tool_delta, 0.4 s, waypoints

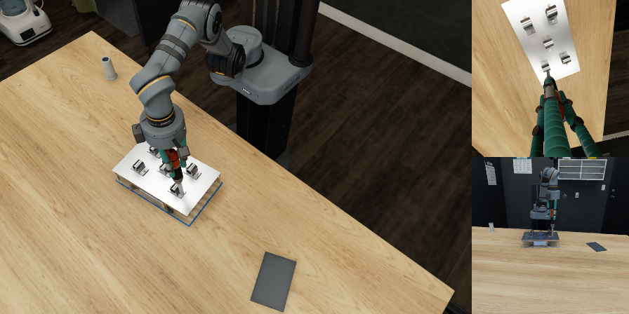R -166 846 551, 1 100 -1, 21 1 98, 33. Base. Camera 1080, 0 83 56, 100 0 0

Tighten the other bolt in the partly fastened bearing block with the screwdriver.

R500499503500500501467
